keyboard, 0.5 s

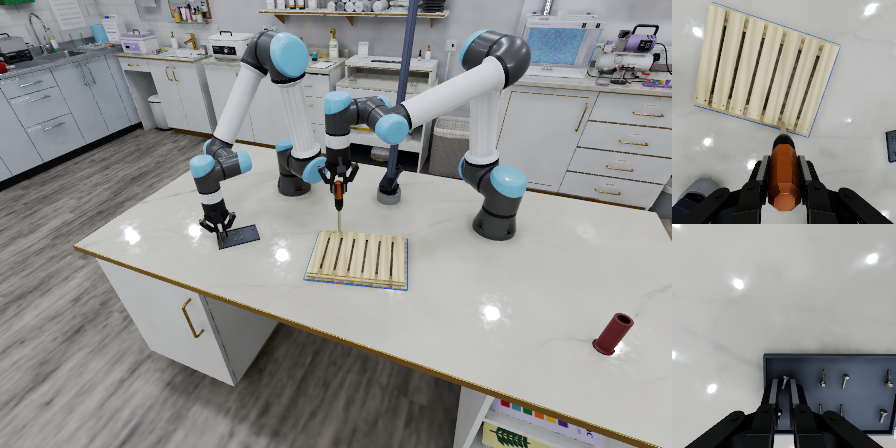R -438 777 992, 0 100 0, 93 0 36, 10. L -6 588 985, -1 100 -1, -99 -1 -12, 29. Camera 805, -2 60 80, 100 3 0

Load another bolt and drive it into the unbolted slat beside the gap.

R> r3 w1 x10 L> f8 x19
